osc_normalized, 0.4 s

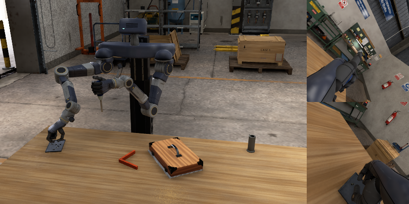R 583 -370 52, 7 -3 -100, 57 -82 6, 4, tips 18 33 106, 18 61 108, 7 44 74, -10 40 66, -21 39 60. L 520 -156 418, 21 -98 7, -98 -21 0, 0, tips 65 -95 79, 21 -41 77, 5 -38 76, -11 -37 75, -29 -47 76. Base. Camera 2122 531 946, -92 -18 -35, -19 98 -1

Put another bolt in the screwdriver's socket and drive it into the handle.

[0.026, -0.136, -0.030, -0.053, 0.032, -0.047, 0.91, 0.000, 0.000, 0.000, 0.000, 0.000, 0.000, 0.000, 0.000, 0.000, 0.000, 0.000, 0.000, 0.000, 0.000, 0.000, -0.055, -0.092, 0.021, -0.051, -0.010, -0.045, 1.00, 0.000, 0.000, 0.000, 0.000, 0.000, 0.000, 0.000, 0.000, 0.000, 0.000, 0.000, 0.000, 0.000, 0.000, 0.000, 0.000, 0.000, 0.000]
